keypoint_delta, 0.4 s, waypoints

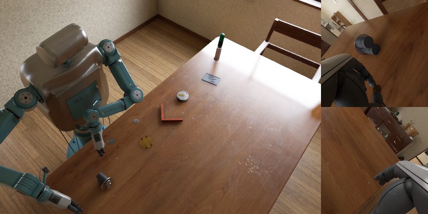R -389 1097 310, 0 100 0, 93 0 -36, 96, tips 15 -12 123, 21 106 124, 4 106 125. L -324 1233 645, 0 100 0, -41 0 91, 5, tips 18 -32 106, 18 -61 107, 6 -44 66. Base. Camera 2031, 1 79 61, 100 -1 0

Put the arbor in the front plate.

R500500500 L618479597497499493505499509t500497499i500502499m500500500
